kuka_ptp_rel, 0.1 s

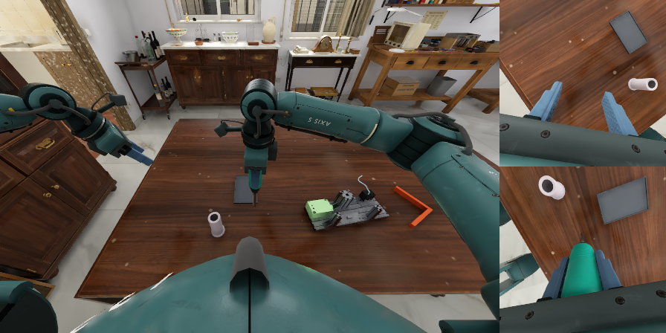R joints 84 18 -79 102 -94 100 -2, 408 -16 245, 0 0 -100, 100 -9 0, 36. L joints 121 71 -124 106 -75 60 -15, 481 315 258, 30 -30 -91, -71 -71 0, 60. Torso joints 413. Base. Head 0 45. Camera 112 0 583, 71 0 -71, 0 -100 0

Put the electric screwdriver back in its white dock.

R: PTP_REL {A1 -0.01, A2 0.00, A3 -0.01, A4 -0.06, A5 -0.01, A6 -0.01, A7 -0.05}
R: GRIP(0.4)
L: PTP_REL {A1 -0.03, A2 -0.06, A3 0.00, A4 -0.06, A5 0.03, A6 -0.02, A7 -0.02}
SET_base({forward 0.2, left 9.6, turn_left 0.00})
